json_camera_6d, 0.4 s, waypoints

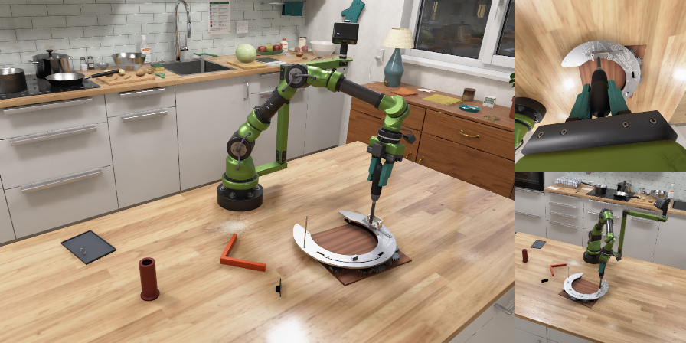R 363 24 1273, -16 93 33, 60 35 -72, 30. Camera 747, 3 -91 -42
{"arm": {"position": [0.363, 0.024, 1.273], "rotation": [0.787, -0.080, 0.612, 0.597, 0.353, -0.721], "gripper": 0.030}}

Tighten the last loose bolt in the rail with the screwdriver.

{"arm": {"position": [0.364, 0.027, 1.275], "rotation": [0.786, -0.085, 0.612, 0.598, 0.355, -0.719], "gripper": 0.000}}
